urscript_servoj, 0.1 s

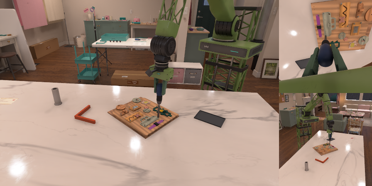R joints -4 52 108 1 19 -7, 835 48 171, 2 1 -100, 17 -99 0, 34. Torso joints 816. Base. Camera 1478 572 593, -62 -64 -45, -72 69 0
servoj([-0.0613, 0.9007, 1.8891, 0.0139, 0.3309, -0.1200])
rq_move(172)
set_torso([0.816])
set_base([0.000, 0.000, 0.0000])

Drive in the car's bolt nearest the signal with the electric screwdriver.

servoj([-0.0617, 0.9059, 1.8890, 0.0092, 0.3257, -0.1155])
rq_move(197)
